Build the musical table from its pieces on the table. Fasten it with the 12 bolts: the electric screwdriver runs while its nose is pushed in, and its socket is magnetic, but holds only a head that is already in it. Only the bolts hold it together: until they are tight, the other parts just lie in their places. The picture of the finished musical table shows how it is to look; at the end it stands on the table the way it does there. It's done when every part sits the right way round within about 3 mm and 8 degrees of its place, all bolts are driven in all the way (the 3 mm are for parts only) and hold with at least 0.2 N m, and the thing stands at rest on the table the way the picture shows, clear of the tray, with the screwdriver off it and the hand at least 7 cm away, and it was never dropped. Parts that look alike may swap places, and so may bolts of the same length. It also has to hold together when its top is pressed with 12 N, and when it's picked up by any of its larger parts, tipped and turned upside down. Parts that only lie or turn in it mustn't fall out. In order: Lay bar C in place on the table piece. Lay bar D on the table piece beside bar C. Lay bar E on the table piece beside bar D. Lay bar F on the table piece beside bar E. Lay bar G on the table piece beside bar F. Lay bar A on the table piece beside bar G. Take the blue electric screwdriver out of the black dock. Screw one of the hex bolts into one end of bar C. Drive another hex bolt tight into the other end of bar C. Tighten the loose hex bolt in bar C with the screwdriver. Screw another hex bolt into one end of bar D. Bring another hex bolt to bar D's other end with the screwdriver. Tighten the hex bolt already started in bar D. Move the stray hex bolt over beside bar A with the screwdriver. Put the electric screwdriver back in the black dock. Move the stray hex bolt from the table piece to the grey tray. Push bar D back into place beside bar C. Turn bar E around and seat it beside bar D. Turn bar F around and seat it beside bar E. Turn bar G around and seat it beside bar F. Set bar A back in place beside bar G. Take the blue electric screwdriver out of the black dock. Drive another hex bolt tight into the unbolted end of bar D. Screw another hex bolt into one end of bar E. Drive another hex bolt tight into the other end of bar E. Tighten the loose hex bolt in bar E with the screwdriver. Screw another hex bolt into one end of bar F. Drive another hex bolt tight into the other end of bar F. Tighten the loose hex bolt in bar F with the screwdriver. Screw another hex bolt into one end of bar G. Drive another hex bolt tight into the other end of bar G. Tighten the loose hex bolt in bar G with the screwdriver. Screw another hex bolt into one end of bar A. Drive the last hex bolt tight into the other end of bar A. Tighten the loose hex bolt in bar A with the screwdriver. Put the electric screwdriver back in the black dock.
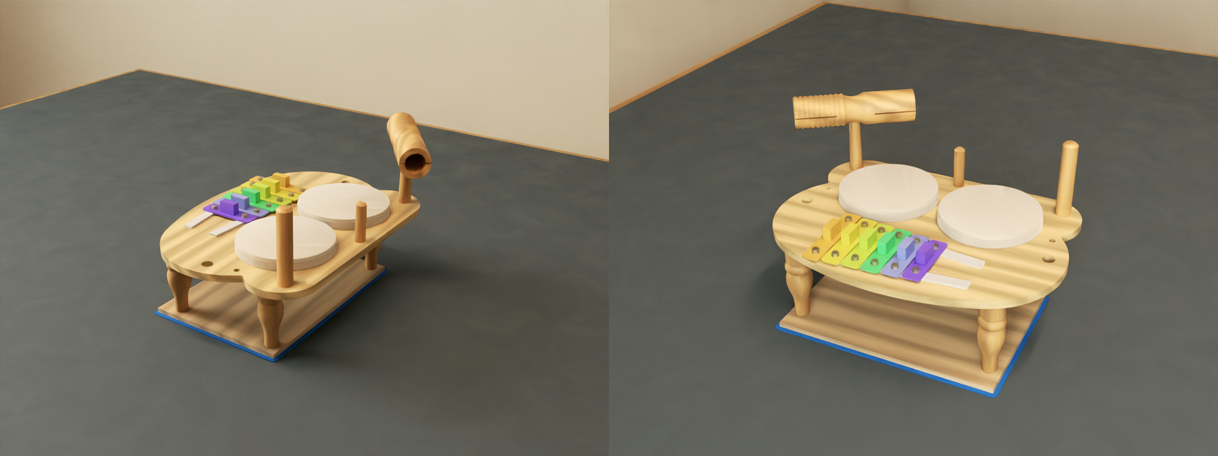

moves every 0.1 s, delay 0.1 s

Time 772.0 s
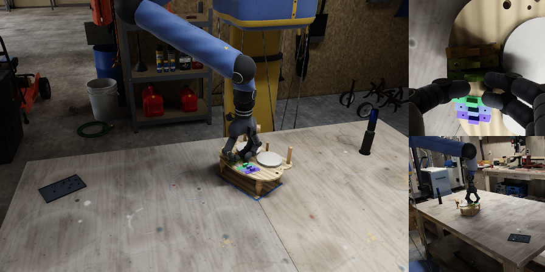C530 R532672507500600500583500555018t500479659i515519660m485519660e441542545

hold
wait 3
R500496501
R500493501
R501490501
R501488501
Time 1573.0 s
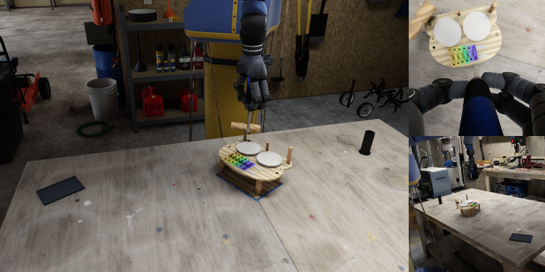C530 R536615497502600498545497411011t500481657i515515659m485513659e438495530

B500500536
B500500544
B500499551
B499499559
B499500565
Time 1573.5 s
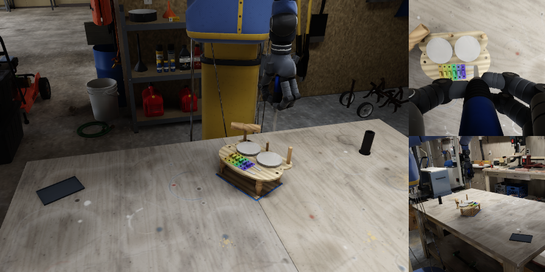C530 R561615500502600498558497418011t500481657i515515659m485513659e459495518

B500500570
B500500573
B500500578
B500499579
B499499582
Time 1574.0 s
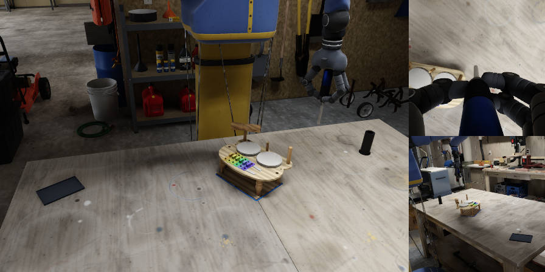C530 R605615514503600499577497437011t500481657i515515659m485513659e501495505

B499500580
B500500579
B500500577
B499500574
B499500571
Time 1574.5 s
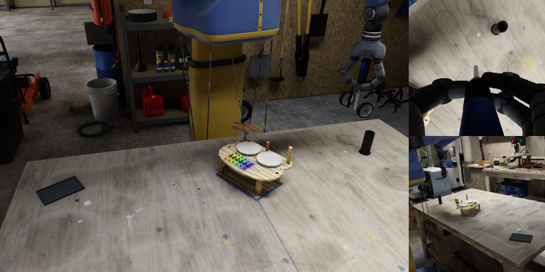C530 R651615547503600500594497466011t500481657i515515659m485513659e560495505

B500499566
B500499560
B500500553
B500500546
B500500538
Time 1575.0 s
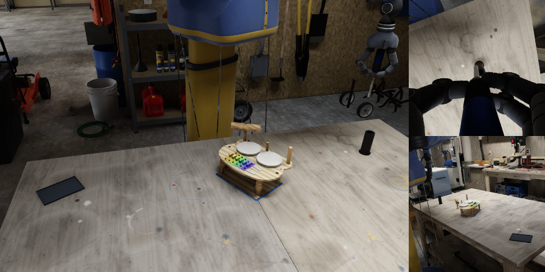C530 R675615578503600500599497488011t500481657i515515659m485513659e595495516

B500500529
B500500519
B500500510
hold
hold
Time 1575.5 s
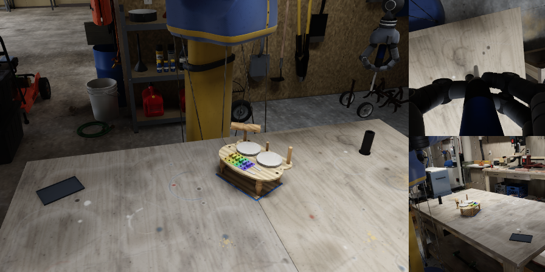C530 R682615590503600500600497496011t500481657i515515659m485513659e604495520

hold
hold
hold
hold
hold
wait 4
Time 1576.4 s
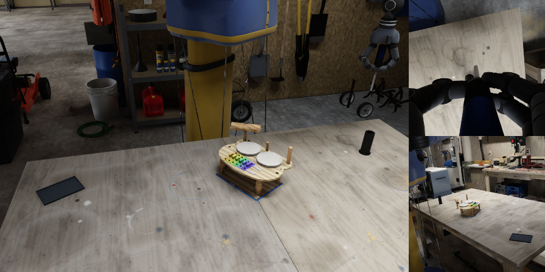C530 R681615590503600501600497496011t500481657i515515659m485513659e604495520

hold
R500495500e500495501
R499488498e498480502
R496489490e494477498
R493500479
R491514470
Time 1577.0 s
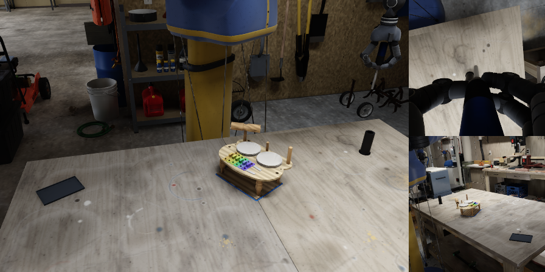C530 R680612585503600500600497496011t500481657i515515659m485513659e601488518

R490523466e483515481
R491525465
R492525465
R492524467e485515484
R492525469e485522483
